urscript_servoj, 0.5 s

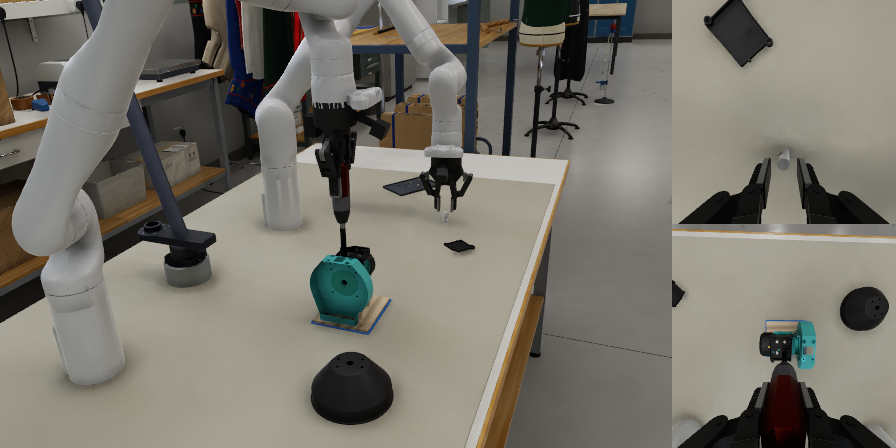R joints 12 33 -54 84 27 77 -66, 390 -3 266, 0 0 -100, 3 -100 0, 30. L joints -38 40 -27 109 28 38 75, 459 468 57, 0 0 -100, -99 -15 0, 28. Camera 821 -890 605, -41 82 -39, 90 42 -6
servoj([0.2159, 0.5714, -0.9405, 1.4611, 0.4667, 1.3423, -1.1516]) # right
rq_move(166) # right
servoj([-0.6573, 0.6905, -0.4716, 1.9069, 0.4906, 0.6613, 1.3045]) # left
rq_move(171) # left

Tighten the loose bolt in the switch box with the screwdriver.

servoj([0.2163, 0.5770, -0.9351, 1.4722, 0.4685, 1.3293, -1.1607]) # right
rq_move(254) # right
